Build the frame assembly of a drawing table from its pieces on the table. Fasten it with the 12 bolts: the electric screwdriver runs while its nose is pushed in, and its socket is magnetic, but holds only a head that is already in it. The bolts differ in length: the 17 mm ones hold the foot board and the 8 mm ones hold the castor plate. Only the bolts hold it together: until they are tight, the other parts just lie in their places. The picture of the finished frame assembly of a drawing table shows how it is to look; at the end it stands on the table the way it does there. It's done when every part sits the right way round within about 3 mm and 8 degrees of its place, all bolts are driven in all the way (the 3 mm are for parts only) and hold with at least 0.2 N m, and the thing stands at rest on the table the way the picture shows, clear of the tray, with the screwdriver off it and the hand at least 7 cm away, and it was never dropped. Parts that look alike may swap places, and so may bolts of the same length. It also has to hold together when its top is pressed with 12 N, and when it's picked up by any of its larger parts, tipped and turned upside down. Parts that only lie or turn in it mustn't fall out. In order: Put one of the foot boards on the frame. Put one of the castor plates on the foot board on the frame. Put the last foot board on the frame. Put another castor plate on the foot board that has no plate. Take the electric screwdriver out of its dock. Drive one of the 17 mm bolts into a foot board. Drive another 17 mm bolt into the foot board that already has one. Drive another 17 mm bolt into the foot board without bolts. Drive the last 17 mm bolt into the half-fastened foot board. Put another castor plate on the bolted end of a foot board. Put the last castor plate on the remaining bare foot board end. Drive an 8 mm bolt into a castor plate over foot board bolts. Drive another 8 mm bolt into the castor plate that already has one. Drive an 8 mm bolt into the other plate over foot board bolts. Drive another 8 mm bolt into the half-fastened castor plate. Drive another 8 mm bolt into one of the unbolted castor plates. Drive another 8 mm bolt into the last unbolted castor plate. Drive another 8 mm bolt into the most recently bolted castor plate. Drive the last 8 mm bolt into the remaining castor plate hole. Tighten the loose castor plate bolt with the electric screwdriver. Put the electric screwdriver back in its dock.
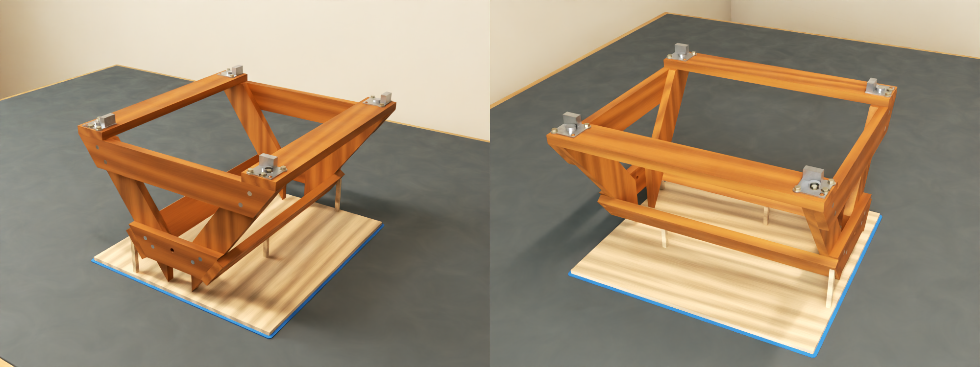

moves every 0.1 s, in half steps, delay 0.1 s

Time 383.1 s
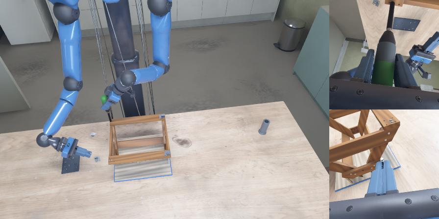C548 R400784432590543488487500401002e375729508 L416745483435576498505501400038e491733546

hold
hold
hold
hold
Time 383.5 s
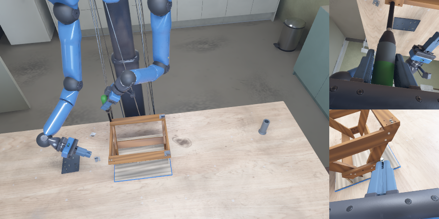C548 R400784432590543488487500401002e375729508 L416745483435576498505501400038e491733546

hold
hold
hold
hold
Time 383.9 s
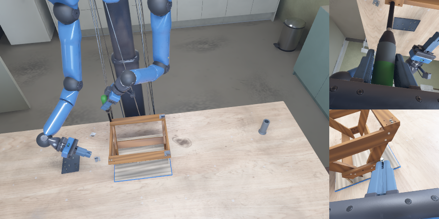C548 R400784432590543488487500401002e375729508 L416745482435576497506501400038e491733547

hold
hold
hold
hold
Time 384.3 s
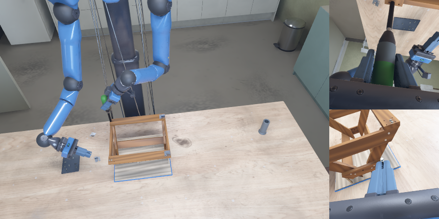C548 R400784432590543488487500401002e375729508 L416745482435576498505501400038e492733547

hold
hold
hold
hold
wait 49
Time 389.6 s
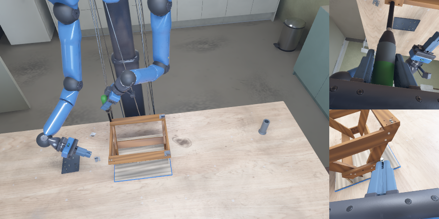C548 R400784432590543488487500401002e375729508 L416745482435576498505501400038e491733547

hold
hold
hold
hold
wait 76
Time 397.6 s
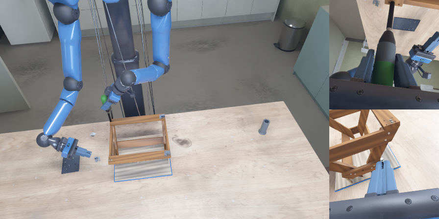C548 R400784432590543488487500401002e375729508 L416745482435576498505501400038e491733547

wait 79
L500498500
L500490500
L500480500
L499466498
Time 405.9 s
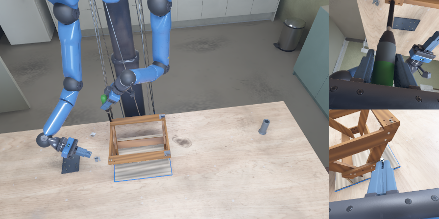C548 R400784432590543488487500401002e375729508 L416743482435576498505501400038e491734546

L493460483
L486460465501498497500
L476476436503498497500
L468496411506498498500
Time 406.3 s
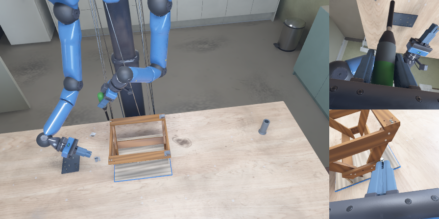C548 R400783432589543488487499401002e375729508 L412736472437577499506503400038e485732535

L465504402504498499500
L464504400500496500500
L467500401
L467496403497496503500
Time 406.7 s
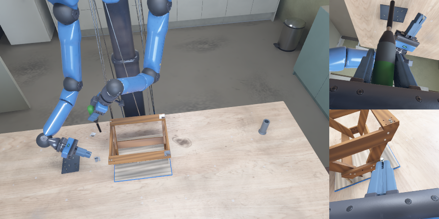C548 R400784431590543488487500401002e375729508 L405737452437578499507505400038e476726517

L467494403495494504500
L470496409494494502500
L477512434494496502500
L487532462496496501500
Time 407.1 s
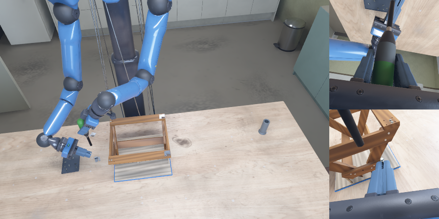C548 R400784432590543488487500401002e375729508 L398739433435576495510502401038e470718505

L496536484
L501526497
L503514503
hold
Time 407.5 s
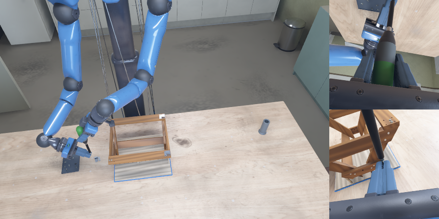C548 R400784432590543488487500401002e375729508 L397744432435576494511501401038e471719505

R500498500 L501500502
hold
hold
hold
